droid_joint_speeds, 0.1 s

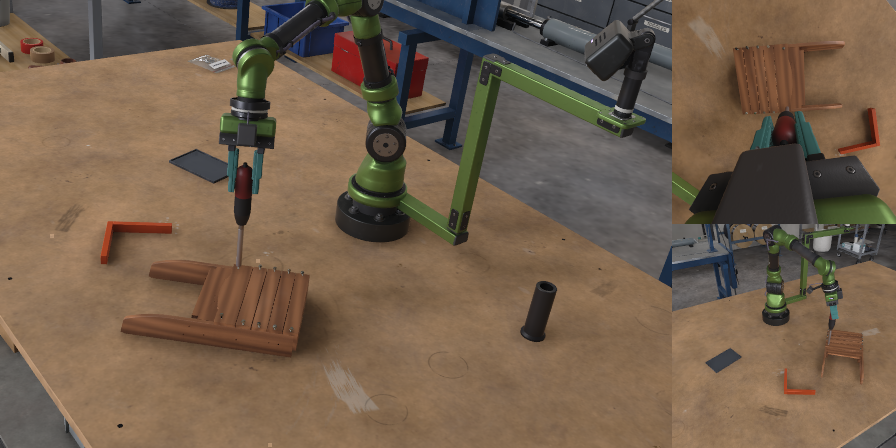R joints 43 15 56 99 -21 71 -61, 415 77 998, 17 22 -96, 79 -61 0, 31. Camera 1159 1131 1696, -59 -63 -51, -77 62 11

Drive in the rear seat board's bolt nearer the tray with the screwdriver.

[0.00, 0.00, 0.00, 0.00, 0.00, 0.00, 0.00, 1.00]
